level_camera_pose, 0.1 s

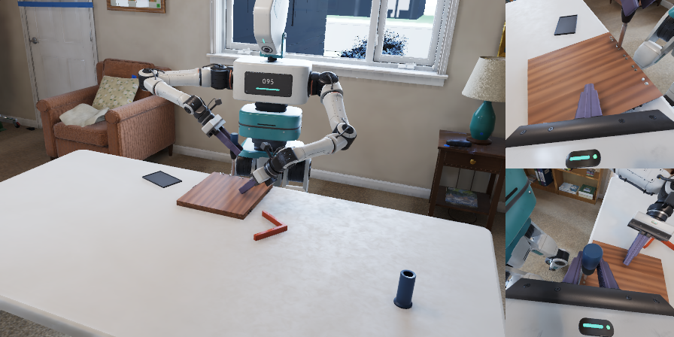R -39 626 1753, 72 67 -17, -22 -1 -98, 32. L -14 730 1593, -59 69 43, 59 0 81, 0. Base. Camera 767, 1 37 93, 100 -3 0
R490657688572567483478499402032 L496682648441569543559500581000 B500500500

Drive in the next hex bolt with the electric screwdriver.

R490658689572567483478500402016 L497683648442569543559500581000
